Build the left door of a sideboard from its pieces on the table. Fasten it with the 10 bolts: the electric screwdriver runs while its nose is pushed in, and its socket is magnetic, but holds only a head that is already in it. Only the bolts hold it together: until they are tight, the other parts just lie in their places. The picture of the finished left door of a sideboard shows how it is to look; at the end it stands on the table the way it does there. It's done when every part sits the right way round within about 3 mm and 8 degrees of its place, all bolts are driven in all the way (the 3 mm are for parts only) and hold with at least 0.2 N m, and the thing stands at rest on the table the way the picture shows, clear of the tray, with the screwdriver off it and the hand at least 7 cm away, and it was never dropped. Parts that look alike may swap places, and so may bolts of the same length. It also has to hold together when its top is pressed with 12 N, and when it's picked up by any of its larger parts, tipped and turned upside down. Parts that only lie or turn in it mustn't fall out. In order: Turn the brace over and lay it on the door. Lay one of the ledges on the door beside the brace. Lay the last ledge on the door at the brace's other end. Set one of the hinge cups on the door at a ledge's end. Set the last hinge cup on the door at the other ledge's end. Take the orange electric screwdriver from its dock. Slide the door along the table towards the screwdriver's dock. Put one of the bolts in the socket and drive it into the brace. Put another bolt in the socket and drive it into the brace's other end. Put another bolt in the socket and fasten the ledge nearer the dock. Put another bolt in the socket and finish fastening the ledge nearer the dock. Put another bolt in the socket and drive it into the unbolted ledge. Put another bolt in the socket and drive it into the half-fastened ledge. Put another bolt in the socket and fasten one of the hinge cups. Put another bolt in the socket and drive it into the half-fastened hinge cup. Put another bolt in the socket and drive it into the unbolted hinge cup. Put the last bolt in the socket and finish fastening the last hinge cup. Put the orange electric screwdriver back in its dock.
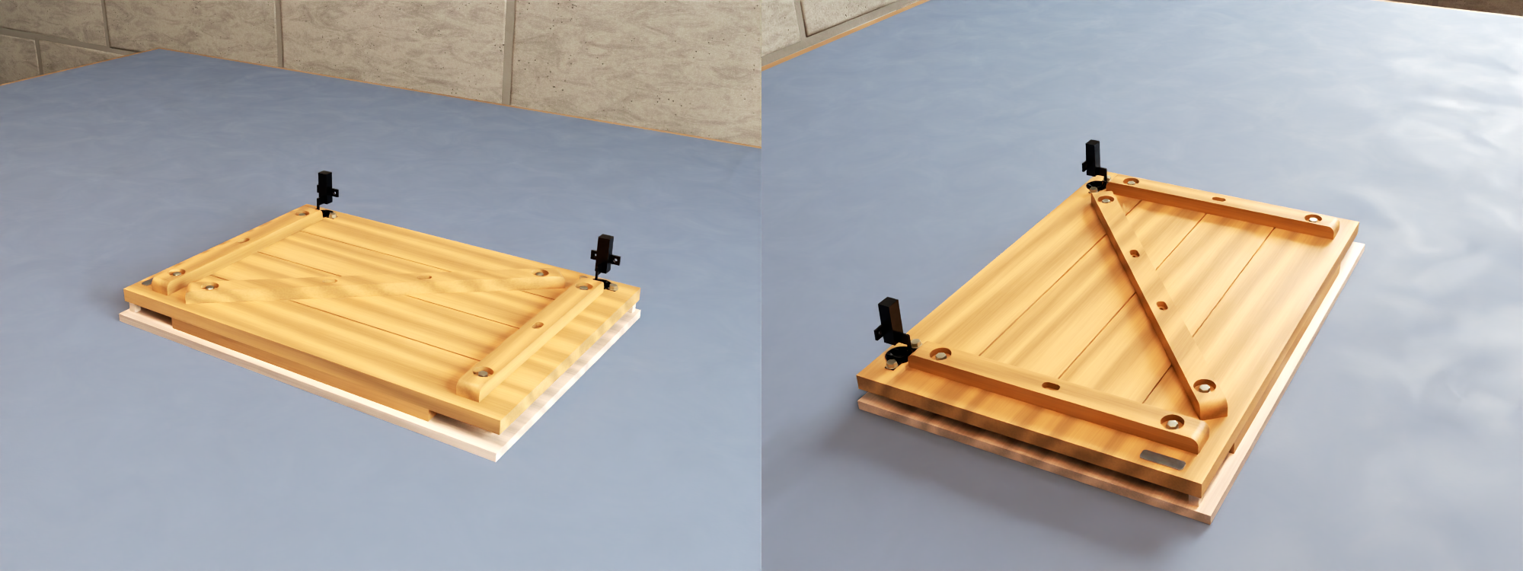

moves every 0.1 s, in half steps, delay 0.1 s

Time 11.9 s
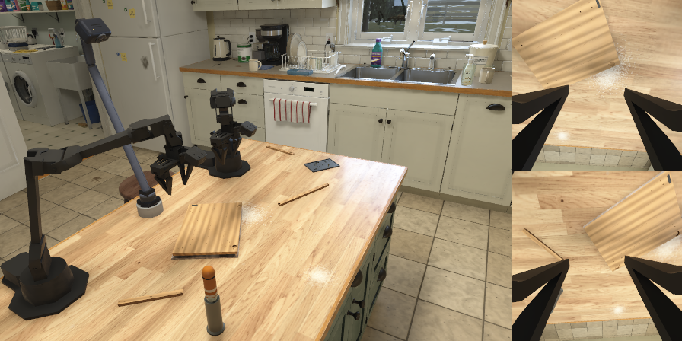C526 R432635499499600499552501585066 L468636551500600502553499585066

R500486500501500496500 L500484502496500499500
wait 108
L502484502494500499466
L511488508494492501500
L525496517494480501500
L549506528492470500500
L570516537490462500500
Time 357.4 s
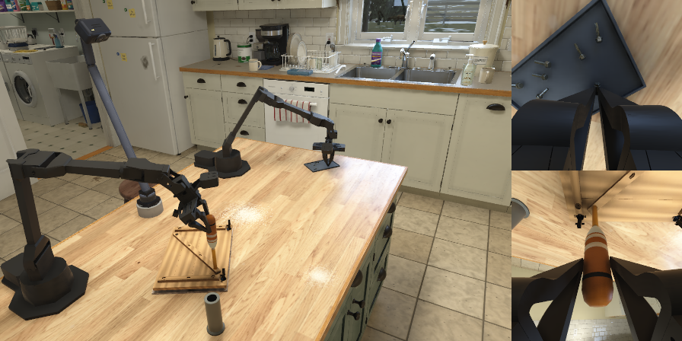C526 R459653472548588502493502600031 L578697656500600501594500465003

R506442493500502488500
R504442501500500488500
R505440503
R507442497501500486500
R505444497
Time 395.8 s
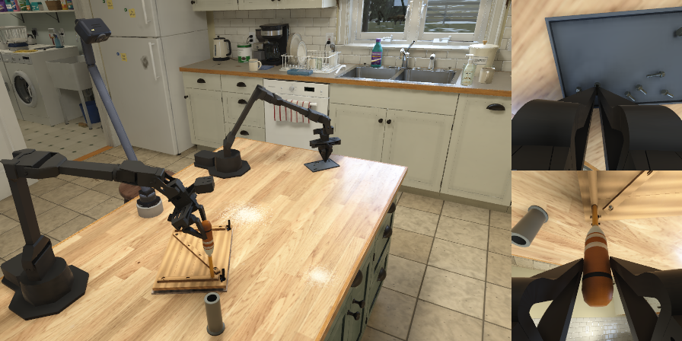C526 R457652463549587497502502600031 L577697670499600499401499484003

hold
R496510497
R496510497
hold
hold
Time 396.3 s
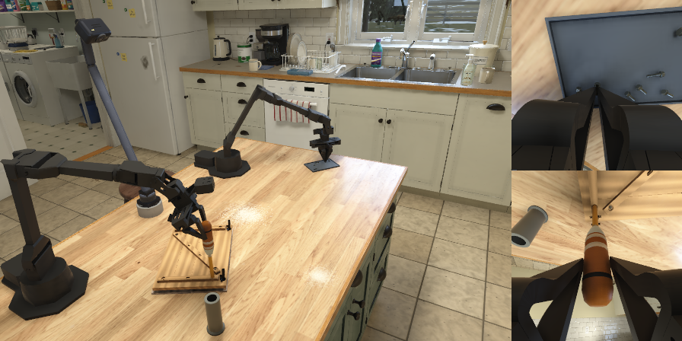C526 R457652463549587497502502600031 L577697670499600499401499484003

hold
hold
R496498497500500500500
R498476498499500496500
R498464498500500492500
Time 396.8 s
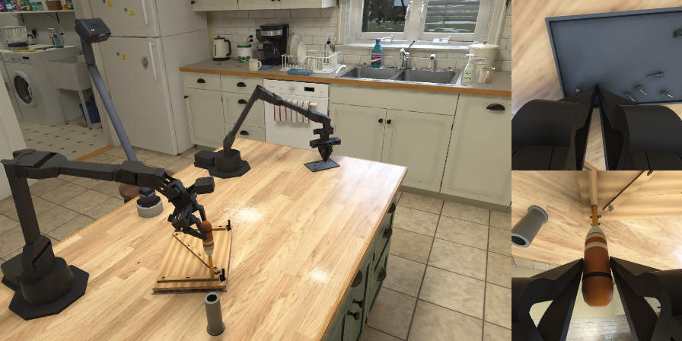C526 R457653463549587497502502600031 L577697670499600499401499484003

R498462498
hold
hold
hold
hold
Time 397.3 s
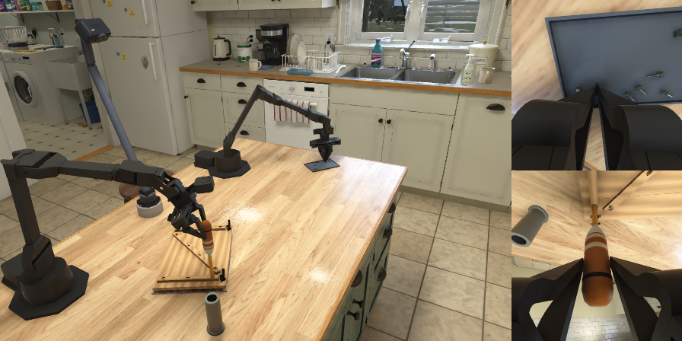C526 R457652463549587497502502600031 L577697670499600499401499484003

hold
hold
hold
hold
R501480496499500496500
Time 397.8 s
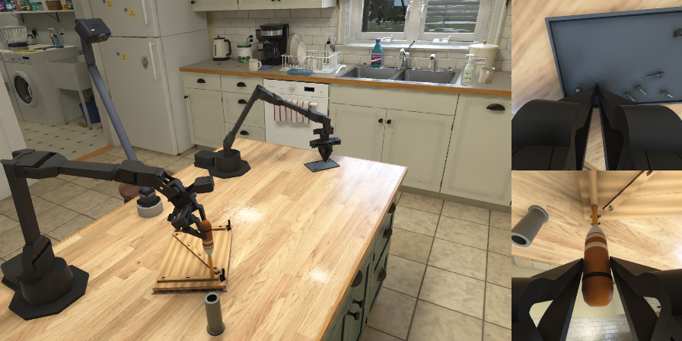C526 R457652463549587497502502600031 L577697670499600499401499484003

R501498496500500500500
R498510498500500502500
R498516498501500504500
R496518497501500506500
hold
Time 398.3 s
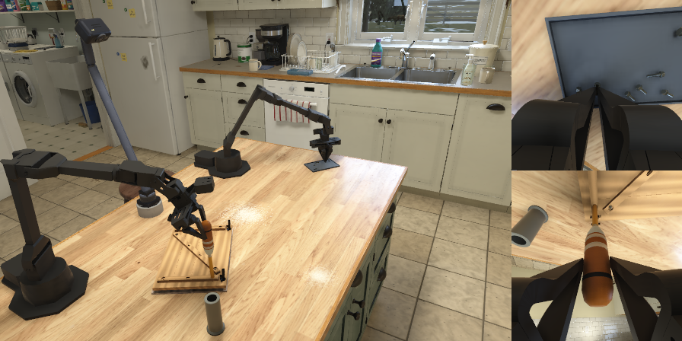C526 R457653463549587498502502600031 L577697670499600499401499484003

hold
hold
R494512499
hold
hold
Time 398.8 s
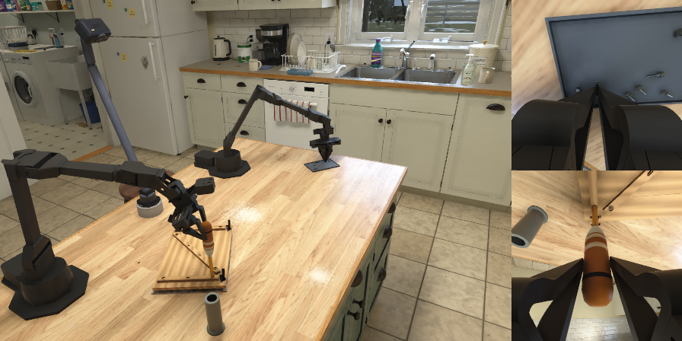C526 R457653463549587498502502600031 L577697670499600499401499484003

hold
R494514499
hold
hold
R496514499
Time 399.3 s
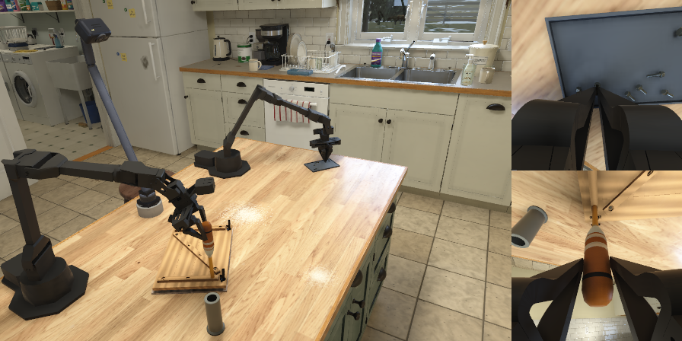C526 R457653463549587498502502600031 L577697670499600499401499484003

hold
R496514497
hold
R495514497
hold
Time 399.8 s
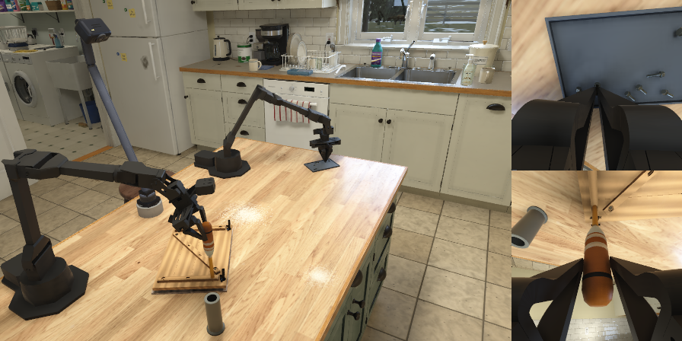C526 R457653462549587498502502600031 L577697670499600499401499484003

hold
R496514497
hold
hold
hold
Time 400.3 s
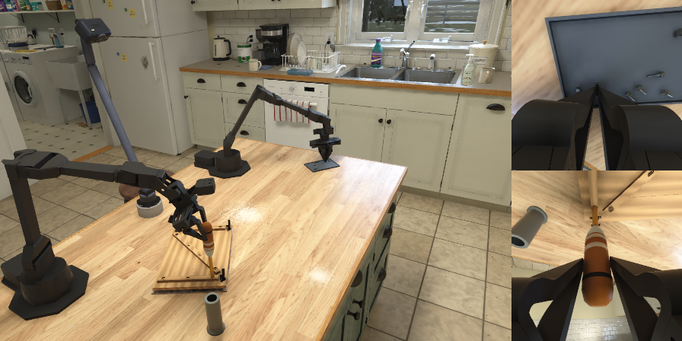C526 R457653463548587498500502600031 L577697670499600499401499484003

hold
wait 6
R498506498
R505488497500502498500
R509470496501502494500
R509456494500502490500
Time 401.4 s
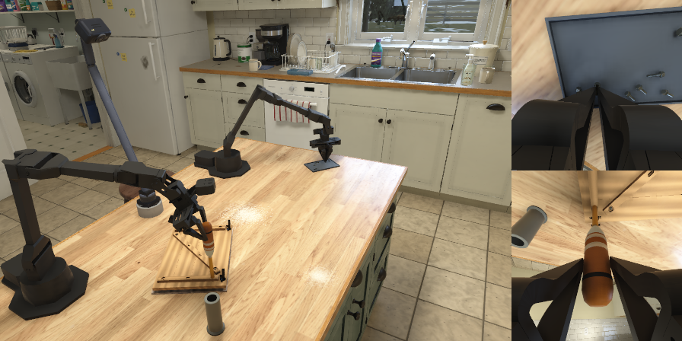C526 R457653463548588498501502600031 L577697670499600499401499484003

R508448491500502488500
R507446497
R508446502
R509446498
R507446495
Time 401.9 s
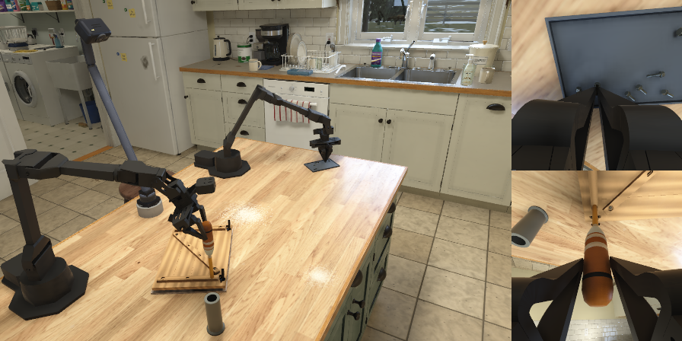C526 R457652462548588498502502600031 L577697670499600499401499484003

R508446502501500486500
R507444506
R506442501
R506438499
R507436497
R504438499
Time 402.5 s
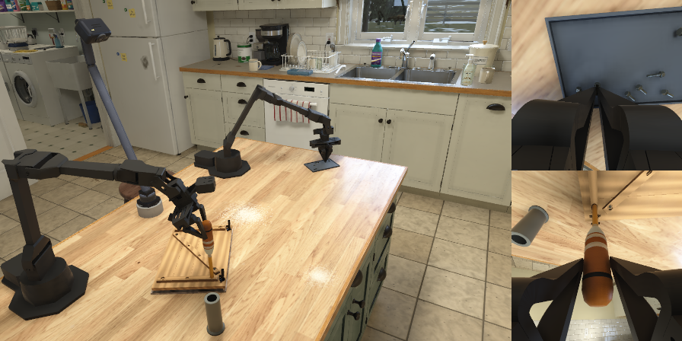C526 R457651462548588498501502600031 L577697670499600499401499484003

R505444497
hold
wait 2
R502452498
hold
hold
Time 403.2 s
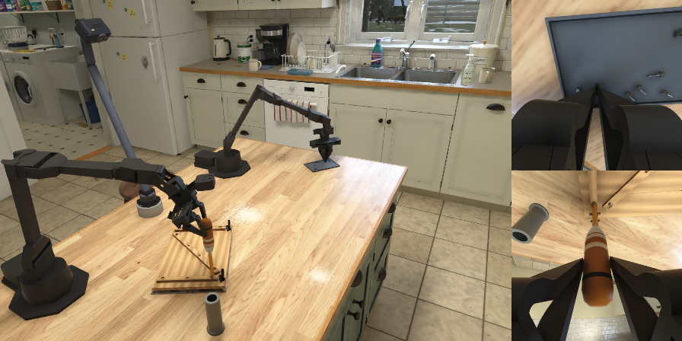C526 R457650462549587498502501600031 L577697670499600499401499484003

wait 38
R502454498 L503498496
R502444498 L507470497499502496500
R504430499501500486500 L511436496498504491500
R501416515499496484500 L495424485491510494500
R497408536500490480500 L473420470483516494500
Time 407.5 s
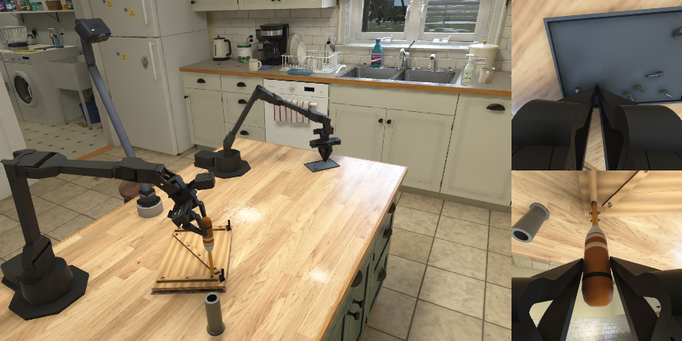C526 R457648462549587498502501600031 L576696669498600498401498486003

R493416564498484479500 L445432442478522498500
R493430586499480477500 L418452414477526503500
R491440602499480477500 L407460397477528503500
R490446610500480478500 L406462391477528503500
R488446610500480478500 L405462395477526503500
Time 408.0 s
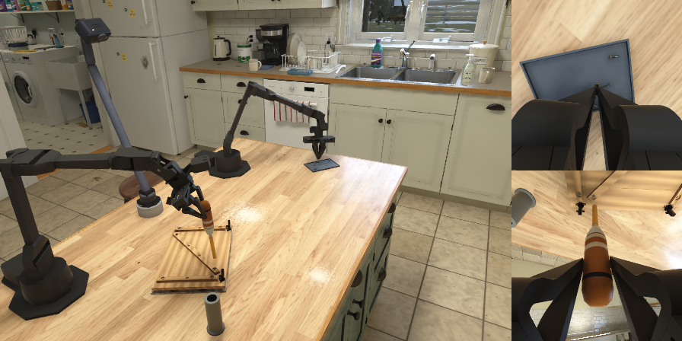C526 R456641476555583503491502600031 L562689656493598484400493503003

R488442608501478476500 L404464399478524506500
R491436604501478474500 L401464396478524508500
R495428605504478472500 L400464392478524508500
R498438610503478474500 L403466393478524508500
R499452614502478478500 L409470396478524508500
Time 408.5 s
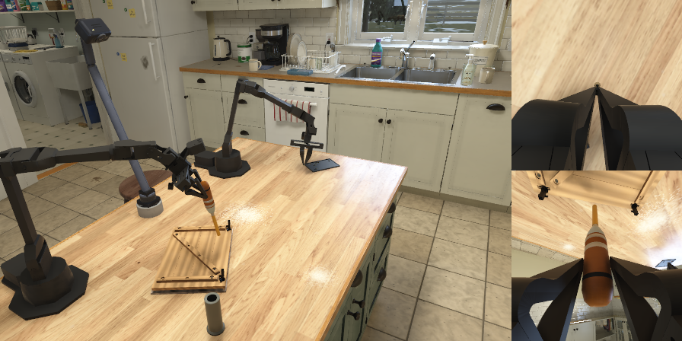C526 R454637498562578512477504597031 L542686635481594472403487522003

R503454617504478478500 L411472396478524510500
R505460617504476480500 L411472396478524510500
R503460617506476479500 L407472397477524512500
R501456616507476477500 L402472400477522512500
R500456618507476477500 L401472402479522512500
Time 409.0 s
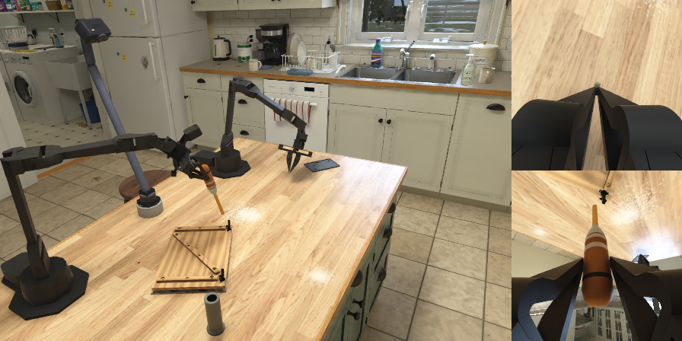C526 R453634521566571523462506592031 L524683614467587463410483540003

R500456620507476477500 L402470400479522512500
R502456611506476479500 L402474400481522514500
R502458598508478479500 L401482402480522516500
R504460580508480481500 L398486408482520519500
R501464564509484484500 L396492411483520521500
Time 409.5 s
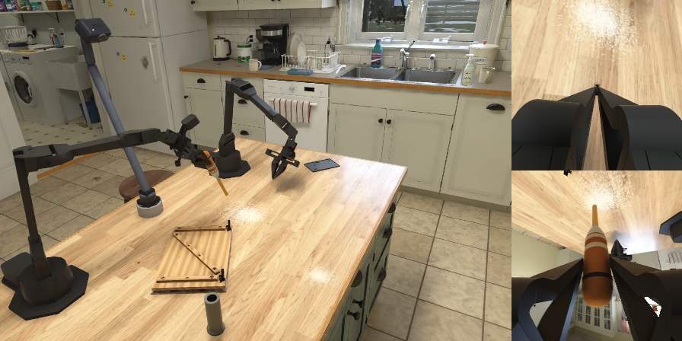C526 R452632543568564536448509585031 L504680594452578459420480556003

R499474547509486487500 L396486409484520519500
R498486532508488489500 L400478402482520517500
R500490522 L402472398480520516500
R501492515505494495500 L407468397480518516500
R500490510 L413468405480518516500
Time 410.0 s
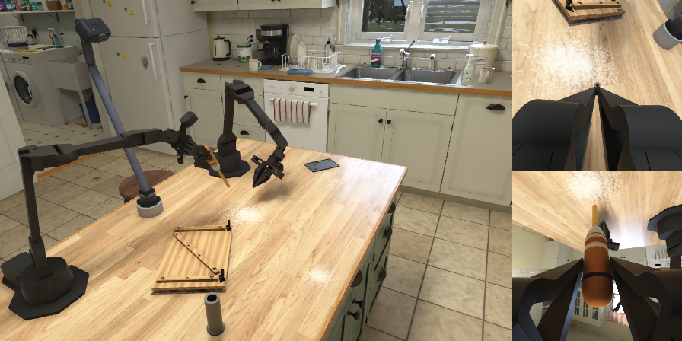C526 R452632550568560543441509581031 L486679578438567460430476567003

R500484508503496495500 L421468415482516517500
L436460432483512513500
R501480506 L451448451486508507500
L468448467489504504500
L484454476
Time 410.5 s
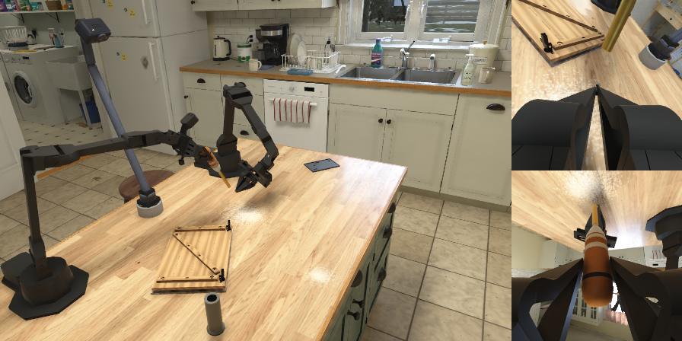C526 R452633551567559544440509580031 L469674563427556461440476577003

L493460482
hold
R499472504505498495500 L500466490
R499466504506498493500 L500466490
R500464502
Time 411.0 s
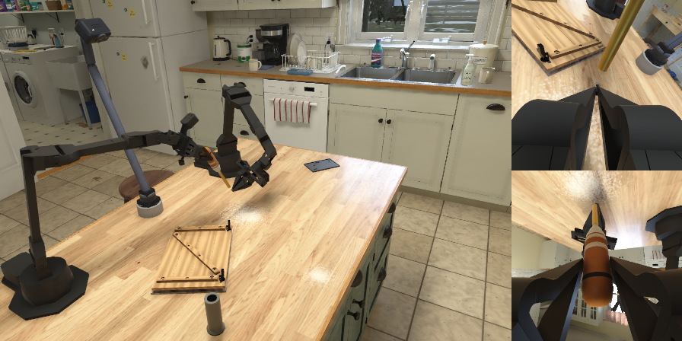C526 R452634551567560544440509579031 L468672561426555461441475577003

hold
R500464502506500493500
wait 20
L500470492
L498466489
L496464489
L495462487
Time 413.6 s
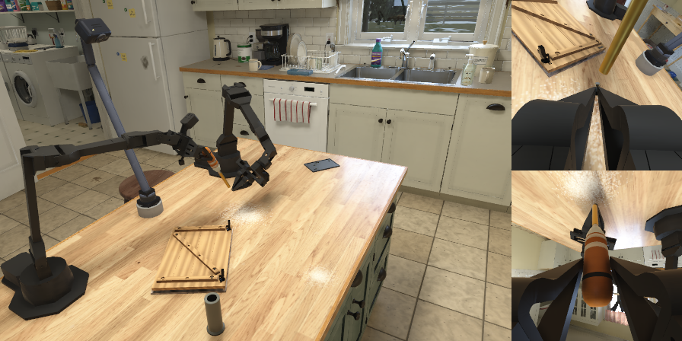C526 R452634551567559544440509579031 L468671561426555461441475577003

L493462486
L495462487
L495462487
L497462487491500496500
hold
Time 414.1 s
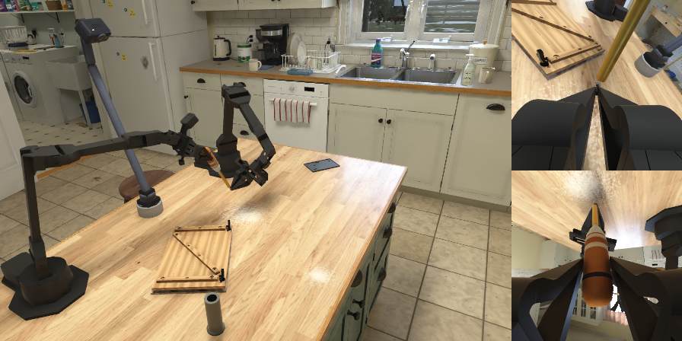C526 R452634551567559544440509579031 L466670560426555461441475577003

L498464489
hold
hold
L498468491
L498468491
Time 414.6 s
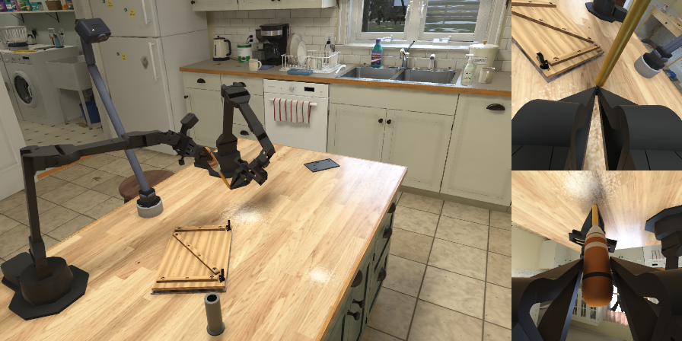C526 R452633551567559544440509579031 L466669560426555461441476577003

R502464500
L496466491
L496466489
R502464498 L494466489
R505464495
R506464493 L493468486
R506464489 L491468486489504496500
R506464489 L491466486481508492500
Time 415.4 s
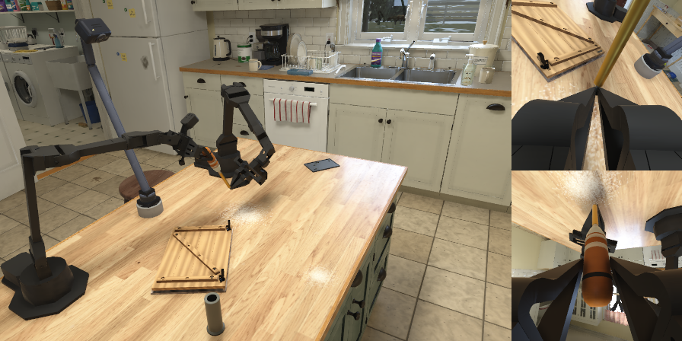C526 R452633551567559545439509579031 L466669560427556461441475577003

R506464489 L489466485472516488500
L488466487464522485500
L488466487461524482500
R504466493 L488464487461524482500
R503466495 L488464487462522484500
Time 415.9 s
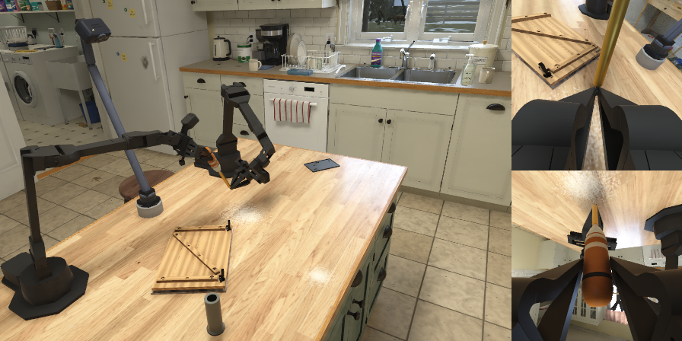C526 R452633551567559545439508579031 L466669559427556461449494586002

R503466496 L488462489470518488500
R502466498 L488462489477512491500
L488462489483508494500
hold
hold
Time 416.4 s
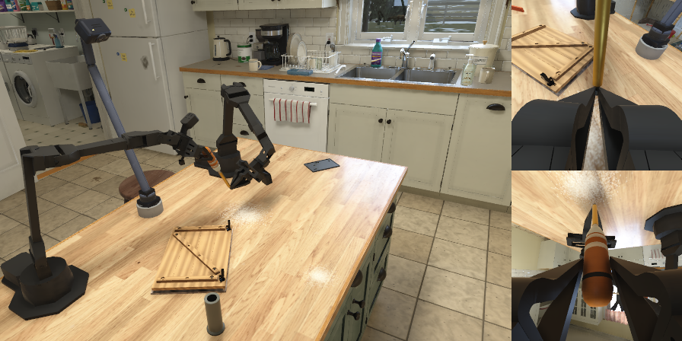C526 R452633551567559545439508579031 L466669559427556461456505589003

hold
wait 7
R503472496505504495500 L490464490
R501484494507510497500 L492464490490502498500
R503488496510520500500 L492464488
R504480499514530501500
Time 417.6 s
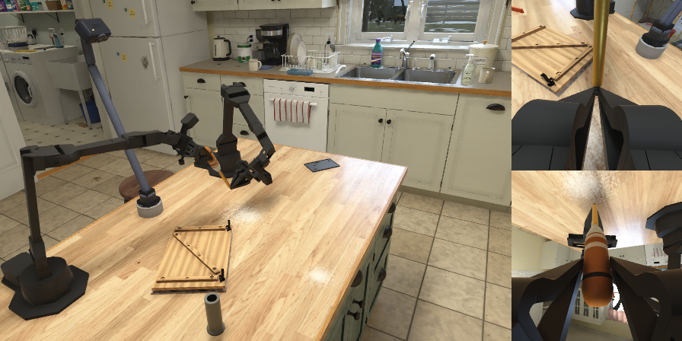C526 R452633551569559543444505583031 L466669559427556461456505590003

R504474501516536501500 L492464488
R504472503516538501500
R504472503516540501500
R504472503516540499500
R504472503518540500500
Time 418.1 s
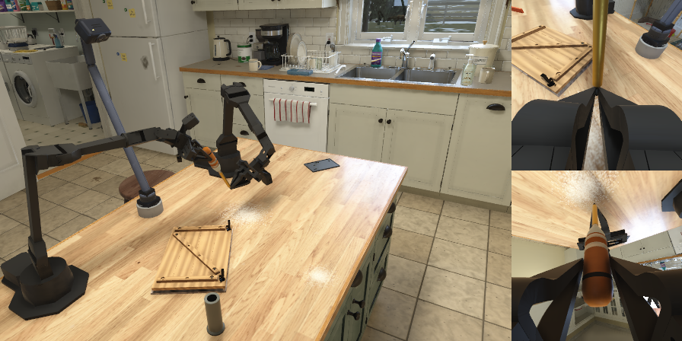C526 R453633551576558529470492595031 L466669559427556461456505590002

R504474503518540502500
R506474501518542502500 L494466491
R504474501520542502500 L492464490
R504474499520542502500
R502474498520542502500
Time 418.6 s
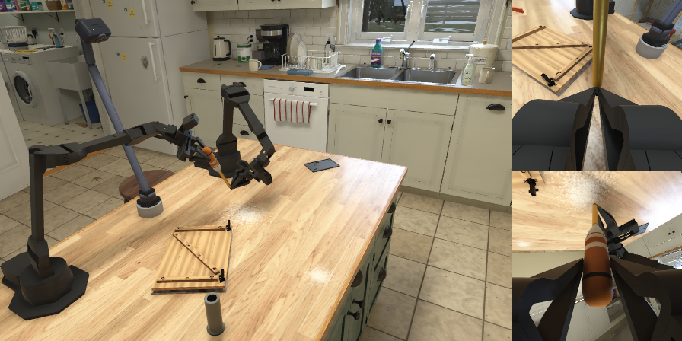C526 R453632550579560512501479598031 L467668559427556461456505590003

R502474498520542502500
R502474498520542504500
R502476498518538504500
R500478500516534501500
R500478500514524501500
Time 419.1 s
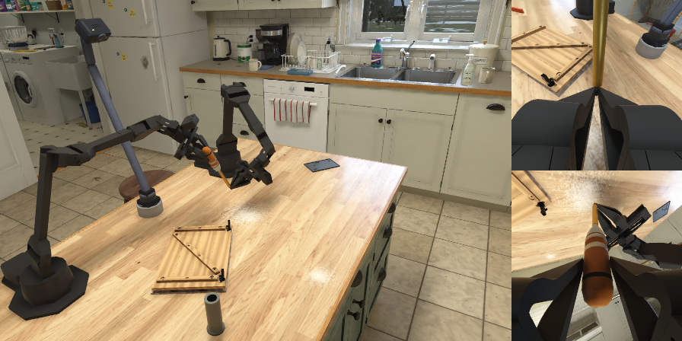C526 R453632550577564497529469590031 L466668559427556461456506590003

R500478500509514498500
hold
hold
hold
hold
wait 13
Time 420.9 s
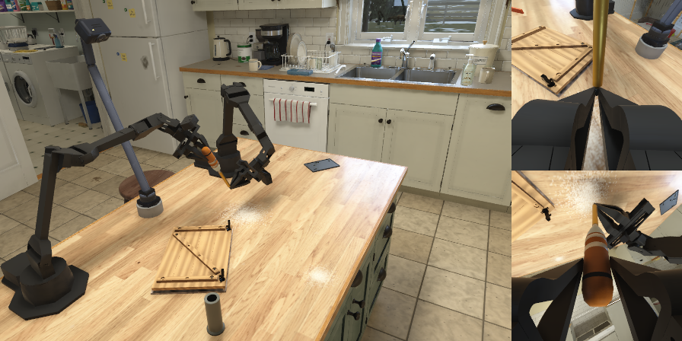C526 R452632550576565494535467588031 L466668559427556461456506590003

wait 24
R502474498503496495500 L492466490
R502462492502488492500 L490462490
R500458492498478489500 L490462490490502498500
R498458489495468487500 L488460489
R498460491491462486500
